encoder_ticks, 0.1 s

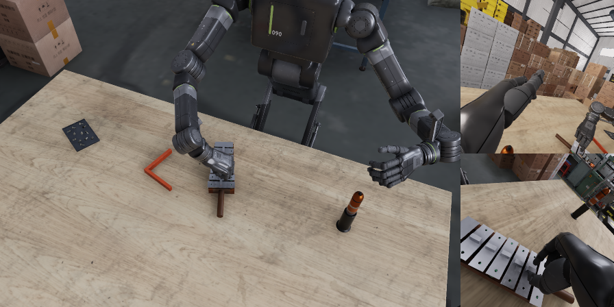R joints 63 12 -64 47 94 -83 -84, 514 -53 64, -5 -3 -100, -36 93 -1, 6, tips 15 32 124, 15 62 126, 6 44 73, -10 40 66, -21 39 59. L joints 15 44 19 87 113 -70 -3, 476 367 310, 13 -92 -37, -93 1 -36, 0, tips 65 -95 80, 23 -80 105, 5 -84 111, -13 -78 105, -32 -69 91. Torso joints 323. Base. Camera 1193 268 1083, -58 -25 -77, -40 91 1
2766,2189,1325,2586,3112,1100,1092,6,15,32,124,15,62,126,6,44,73,-10,40,66,-21,39,59,2222,2551,2263,3034,3337,1254,2012,0,65,-95,80,23,-80,105,5,-84,111,-13,-78,105,-32,-69,91,323,0,0,2048

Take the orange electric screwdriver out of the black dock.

2768,2244,1335,2674,3120,1100,1161,6,15,31,124,15,62,126,6,44,74,-10,40,65,-21,39,59,2229,2543,2291,2961,3371,1235,2000,0,64,-95,80,23,-80,105,5,-84,111,-13,-78,105,-32,-68,91,323,0,0,2048
